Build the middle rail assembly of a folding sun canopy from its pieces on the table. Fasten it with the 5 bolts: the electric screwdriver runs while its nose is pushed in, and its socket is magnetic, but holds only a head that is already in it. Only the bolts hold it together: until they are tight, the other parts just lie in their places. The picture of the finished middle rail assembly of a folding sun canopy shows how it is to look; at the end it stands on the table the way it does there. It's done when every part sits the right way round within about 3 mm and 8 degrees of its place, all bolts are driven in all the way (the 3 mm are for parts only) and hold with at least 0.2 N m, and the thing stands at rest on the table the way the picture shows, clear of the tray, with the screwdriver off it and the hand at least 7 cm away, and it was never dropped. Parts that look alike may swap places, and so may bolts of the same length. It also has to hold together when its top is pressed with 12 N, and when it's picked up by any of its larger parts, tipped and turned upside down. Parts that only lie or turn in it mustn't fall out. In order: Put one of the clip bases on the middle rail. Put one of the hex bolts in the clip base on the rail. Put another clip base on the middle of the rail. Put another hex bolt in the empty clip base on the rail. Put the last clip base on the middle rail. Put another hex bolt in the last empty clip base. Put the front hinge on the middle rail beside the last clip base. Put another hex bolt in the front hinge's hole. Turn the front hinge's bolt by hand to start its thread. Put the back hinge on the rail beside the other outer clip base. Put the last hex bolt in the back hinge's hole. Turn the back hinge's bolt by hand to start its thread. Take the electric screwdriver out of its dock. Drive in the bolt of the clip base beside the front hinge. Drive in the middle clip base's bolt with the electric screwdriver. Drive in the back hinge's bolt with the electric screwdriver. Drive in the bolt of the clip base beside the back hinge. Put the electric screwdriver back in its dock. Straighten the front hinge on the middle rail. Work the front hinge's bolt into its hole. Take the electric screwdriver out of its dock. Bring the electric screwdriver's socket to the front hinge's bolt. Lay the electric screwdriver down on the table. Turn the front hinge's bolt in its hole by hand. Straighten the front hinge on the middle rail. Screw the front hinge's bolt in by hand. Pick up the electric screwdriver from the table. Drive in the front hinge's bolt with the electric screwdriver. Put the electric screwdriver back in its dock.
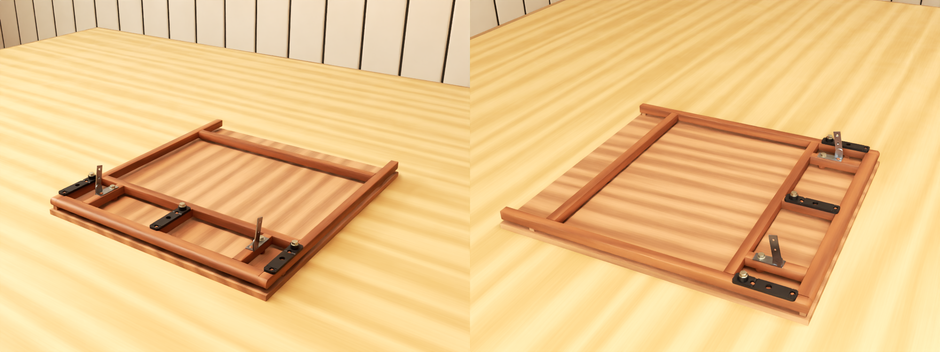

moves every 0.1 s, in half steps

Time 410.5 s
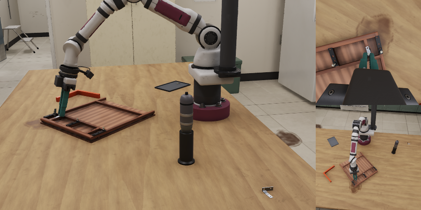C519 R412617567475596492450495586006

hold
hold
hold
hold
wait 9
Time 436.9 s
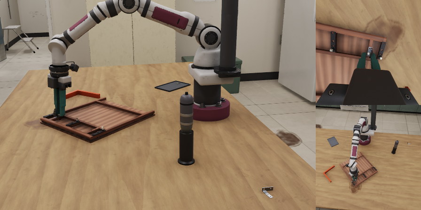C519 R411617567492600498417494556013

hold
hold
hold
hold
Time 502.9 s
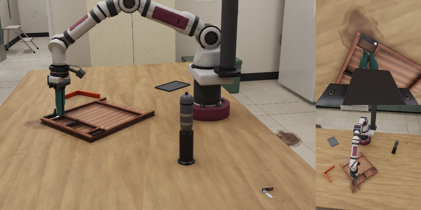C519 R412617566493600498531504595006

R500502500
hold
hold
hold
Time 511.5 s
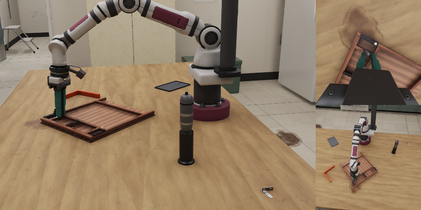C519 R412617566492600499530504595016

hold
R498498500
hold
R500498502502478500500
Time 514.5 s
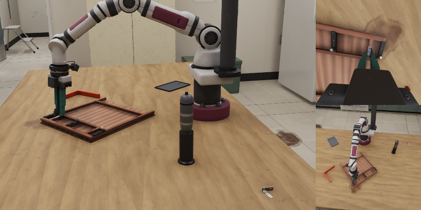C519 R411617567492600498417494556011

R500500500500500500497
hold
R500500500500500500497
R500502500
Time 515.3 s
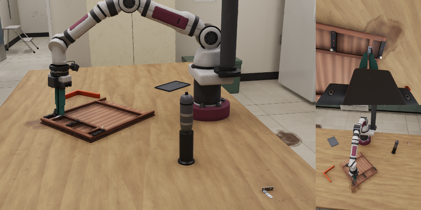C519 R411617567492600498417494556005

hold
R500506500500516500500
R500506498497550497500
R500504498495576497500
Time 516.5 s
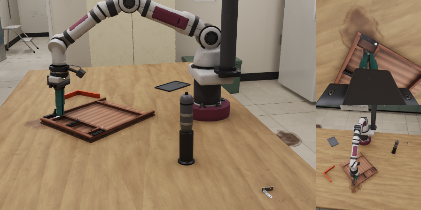C519 R411617566492600499530504595005

hold
hold
hold
hold
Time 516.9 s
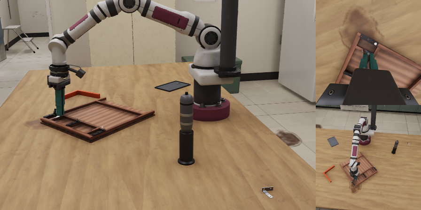C519 R411617566492600498531504595005

hold
hold
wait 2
R500504500500500500509
hold
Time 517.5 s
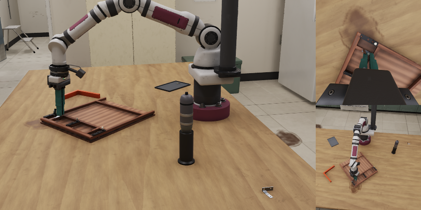C519 R411617566492600498531504595005

hold
hold
R500504500500500500514
R500504500500500500508
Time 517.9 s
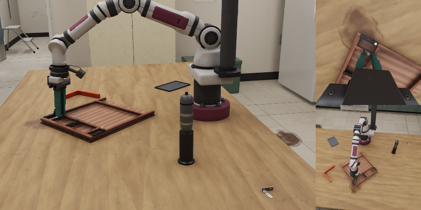C519 R411617566492600498530504595019

R500500500500500500497
R500500500500500500497
hold
hold
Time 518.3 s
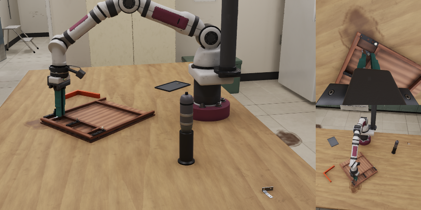C519 R411617566492600498530504595012

R500498502500492500500
R500498502504460501500
R500498502506428501500
R500500502506414501500
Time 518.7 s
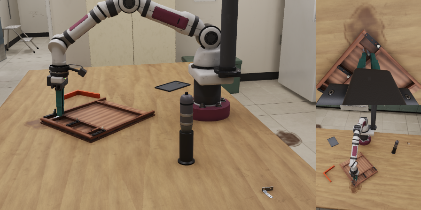C519 R411617566492600498497501600012

R500500502506412501504
R500500502507410504500
R499500504507410504497
R499500504508412502500
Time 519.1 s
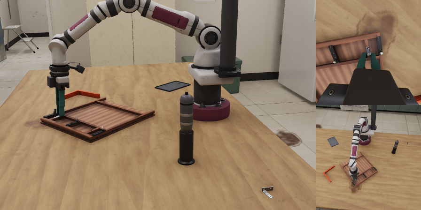C519 R411617567492600498438496578012

R498500502506420501500
R500500500504450501500
hold
R500500500
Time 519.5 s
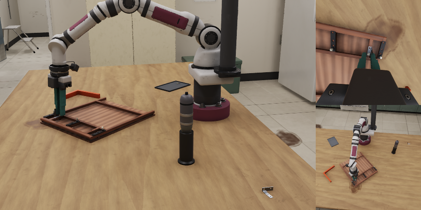C519 R411617568492600498417494556012

R500500500500500500500
R500500500500500500504
hold
R500500500500500500497
hold
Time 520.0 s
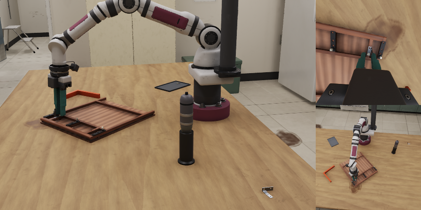C519 R411617568492600498417494556016

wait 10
R500500500500500500497
R500500500500500500508
hold
R500500500500500500497
hold
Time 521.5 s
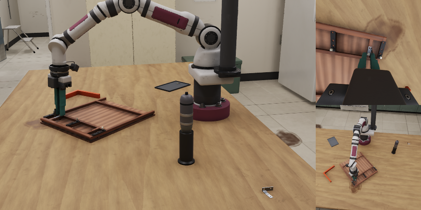C519 R411617568492600498417494556010

hold
hold
R500502500
R500504500
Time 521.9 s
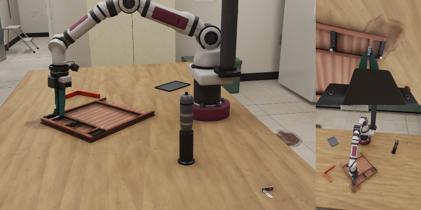C519 R411617568492600498417494556007

R500506500
hold
R500504500
hold
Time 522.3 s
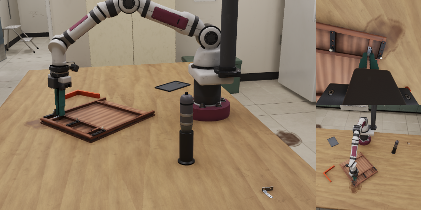C519 R411617568492600498417494556007

hold
R500504500500516500500
R500504498496550499500
R502504498494578499500
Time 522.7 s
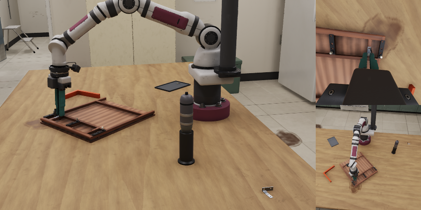C519 R411617567492600498427495568007

R502504498492588498500
R501504496492590498500
R501502496493590496500
R501502496493590496500
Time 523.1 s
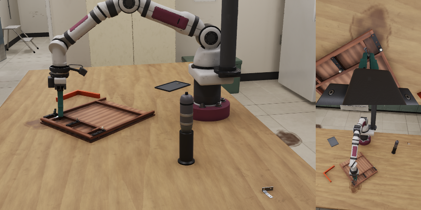C519 R412618567492600498481500598007

R500504498492590498500
R500504498494574499500
R500504498496540499500
hold
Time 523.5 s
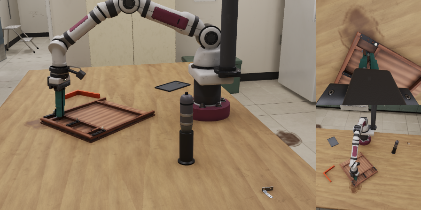C519 R411618566492600498530504595007

hold
hold
hold
hold
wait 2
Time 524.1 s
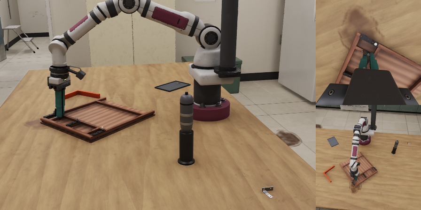C519 R411618566492600498531504595007

hold
hold
R500502500500500500496
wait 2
R500502500500498500509
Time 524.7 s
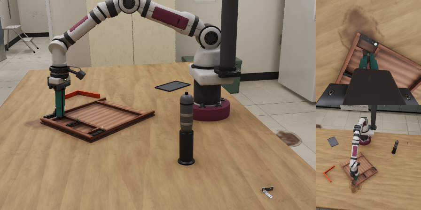C519 R411618566492600498531504595006

R500502500500498500514
R500502500500498500507
hold
hold
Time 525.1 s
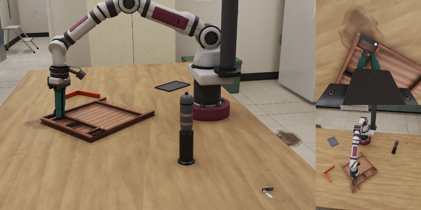C519 R411618566492600498531504595013

hold
hold
R500500500
R500494500
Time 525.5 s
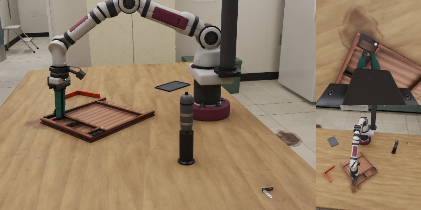C519 R411618566492600498531504595013

R500492502502480500500
R499494504504446501500
R499498504506420501500
R500500502508410502500
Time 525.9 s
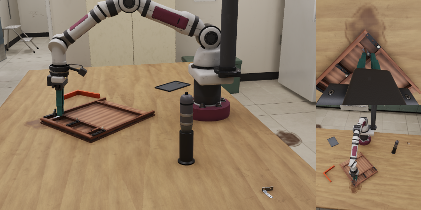C519 R411617567492600498490501600013

R500500502508410502500
R500500502508412502500
R500500502508412502500
R500500502508412502500
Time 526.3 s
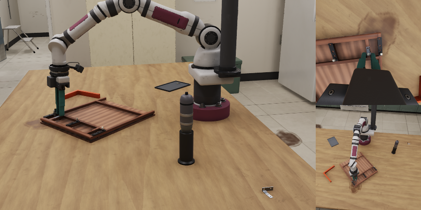C519 R411617567492600499433496574013

R500500502506430501500
R500500500502464500500
R500500500500490500500
hold
hold
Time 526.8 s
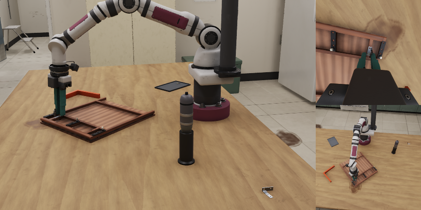C519 R411617567492600498417494556013

hold
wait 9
R500500500500500500497
R500500500500500500496
hold
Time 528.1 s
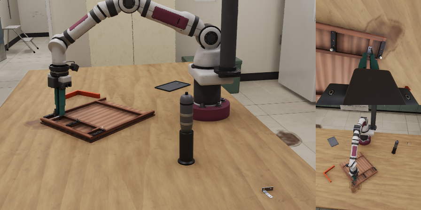C519 R411617567492600498417494556008

R500500500500500500497
hold
hold
R500502500
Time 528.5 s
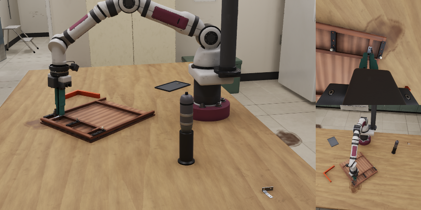C519 R411617567492600498417494556005

R500504500
R500506500500500500508
hold
R500504500
hold
R500504500500506500500
R500504498498536500500
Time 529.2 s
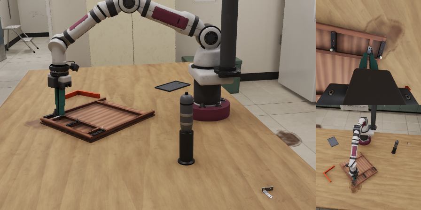C519 R411617567492600498418494557006

R500504498494568499500
R500504498492586498500
R501504496492590498500
R501504496492590498500
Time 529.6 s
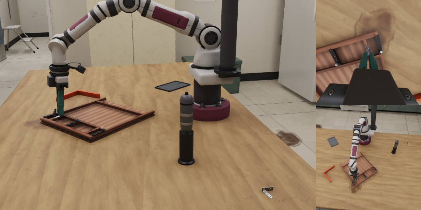C519 R412617567492600499460498592006

R501504496492590498500
R501504496492590498500
R499504496492584498500
R498504498494554499500
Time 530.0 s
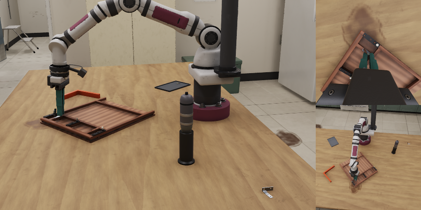C519 R412617566492600499521503598006

R500504498498522500500
R500504500
hold
hold
R500502500
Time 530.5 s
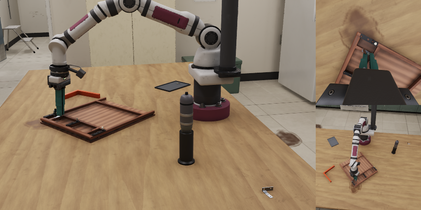C519 R412617566492600499530504595006

R500500500
R500498500
hold
hold
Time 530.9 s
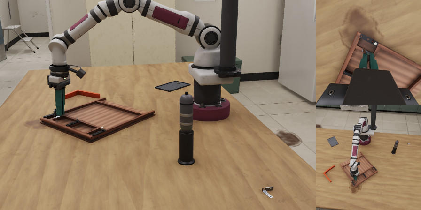C519 R412617566492600499530504595006

hold
hold
hold
hold
